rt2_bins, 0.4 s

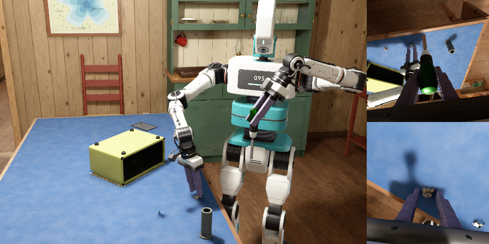R 573 -158 41, -8 19 -98, -58 -80 -11, 41. L 568 53 379, 28 -47 -84, 86 51 0, 38. Base. Camera 1901 283 829, -88 -33 -33, -36 93 1

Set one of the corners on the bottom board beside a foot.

0 127 129 122 128 128 130 153 128 128 128 128 128 128 254 128 128 128
